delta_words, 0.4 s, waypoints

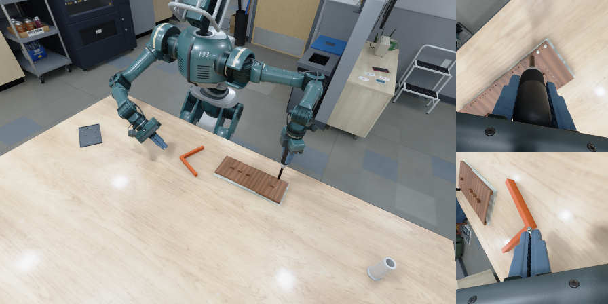R -218 772 768, 70 67 -26, -72 65 -26, 2. L 296 689 664, 1 100 -1, 18 -1 -98, 32. Base. Camera 1612, 6 71 70, 100 -9 0

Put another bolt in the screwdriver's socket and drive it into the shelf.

R right 83 down 6 near 16 tipnear 24 ccw 17 close 2 L down 6 tipaway 0 close 32 B500500500
